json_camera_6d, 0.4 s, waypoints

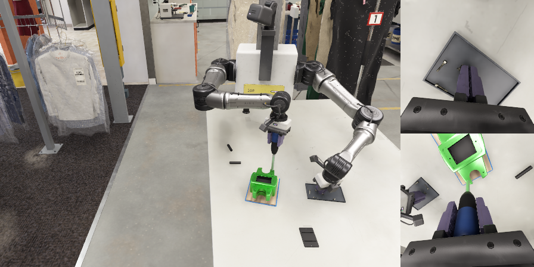R 313 31 1257, -1 89 45, -81 -27 51, 31. L 509 233 1271, -7 62 78, 96 -17 22, 2. Base. Camera 878, -3 -86 -50
{"right": {"position": [0.313, 0.031, 1.257], "rotation": [-0.581, 0.366, -0.727, -0.814, -0.271, 0.514], "gripper": 0.031}, "left": {"position": [0.509, 0.233, 1.271], "rotation": [-0.267, -0.763, 0.588, 0.961, -0.169, 0.217], "gripper": 0.002}, "base": [0.000, 0.000, 0.000]}

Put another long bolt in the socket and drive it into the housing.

{"right": {"position": [0.313, 0.035, 1.260], "rotation": [-0.581, 0.369, -0.725, -0.814, -0.271, 0.514], "gripper": 0.000}, "left": {"position": [0.509, 0.233, 1.272], "rotation": [-0.268, -0.764, 0.587, 0.961, -0.170, 0.217], "gripper": 0.003}, "base": [0.000, 0.000, 0.000]}
